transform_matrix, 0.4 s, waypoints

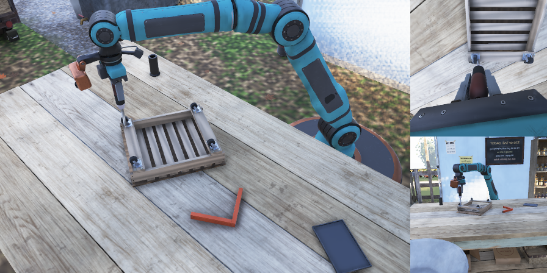R 780 -476 207, 0 0 -100, 27 96 0, 30. Base. Camera 1260 389 889, -52 -52 -68, -69 72 -1
matrix: -0.963 0.270 0.004 0.780 0.270 0.963 0.001 -0.476 -0.004 0.003 -1.000 0.207; gripper: 0.030
base: 0.000 0.000 0.000

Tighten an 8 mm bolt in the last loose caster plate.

matrix: -0.963 0.270 0.004 0.781 0.270 0.963 0.001 -0.477 -0.003 0.002 -1.000 0.205; gripper: 0.000
